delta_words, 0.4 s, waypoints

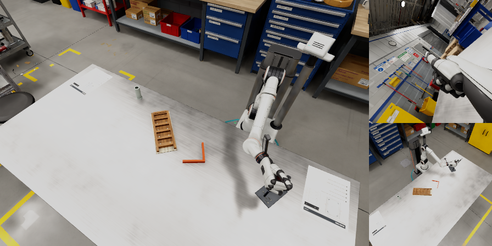R 496 861 331, 84 -7 -54, -54 -7 -84, 0, tips 91 136 113, 31 53 86, 7 51 77, -17 52 68, -40 55 87. Base. Camera 1847, 0 78 63, 100 0 0

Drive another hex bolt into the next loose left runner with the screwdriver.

R up 11 away 1 tipaway 0t500500500i500503498m500503501r500500499l499502498 B500500500
